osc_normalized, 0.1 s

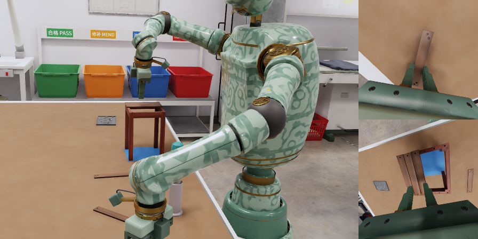R 443 -191 249, 2 -28 -96, -5 96 -28, 27. L 496 543 35, 0 -2 -100, -73 -68 2, 22. Base. Camera 603 1286 588, -20 -94 -28, -98 20 5

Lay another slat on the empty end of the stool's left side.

[0.000, 0.000, 0.000, 0.000, 0.000, 0.000, 0.51, -0.011, -0.111, 0.069, -0.074, 0.033, 0.155, 0.70, 0.000, 0.000, 0.000]
